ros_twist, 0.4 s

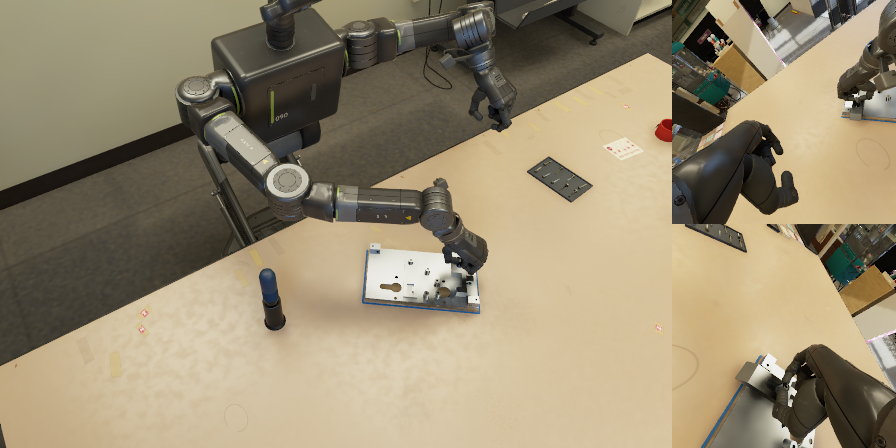R 625 133 38, -4 -8 -100, 63 77 -9, 2, tips 18 34 106, 19 57 108, 6 45 65, -10 42 58, -22 41 52. L 440 329 238, -1 -1 -100, -98 -17 1, 14, tips 17 -26 106, 17 -68 108, 7 -43 74, -10 -40 66, -22 -39 59. Base. Camera 1074 -503 1057, -54 35 -77, 54 84 0

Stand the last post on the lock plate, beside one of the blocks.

right_twist: {linear: {x: -0.002, y: -0.002, z: -0.007}, angular: {x: 0.20, y: -0.16, z: 0.00}}
right_gripper: {position: 0.000}
right_thumb: {thumb_x: 0.000, thumb_y: 0.000, thumb_z: 0.000}
right_index: {index_x: 0.000, index_y: 0.000, index_z: 0.000}
right_middle: {middle_x: 0.000, middle_y: 0.000, middle_z: 0.000}
right_ring: {ring_x: 0.000, ring_y: 0.000, ring_z: 0.000}
right_little: {little_x: 0.000, little_y: 0.000, little_z: 0.000}
left_twist: {linear: {x: 0.000, y: 0.000, z: 0.000}, angular: {x: 0.00, y: 0.00, z: 0.00}}
left_gripper: {position: 0.014}
left_thumb: {thumb_x: 0.000, thumb_y: 0.000, thumb_z: 0.000}
left_index: {index_x: 0.000, index_y: 0.000, index_z: 0.000}
left_middle: {middle_x: 0.000, middle_y: 0.000, middle_z: 0.000}
left_ring: {ring_x: 0.000, ring_y: 0.000, ring_z: 0.000}
left_little: {little_x: 0.000, little_y: 0.000, little_z: 0.000}
cmd_vel: {linear: {x: 0.000, y: 0.000}, angular: {z: 0.000}}
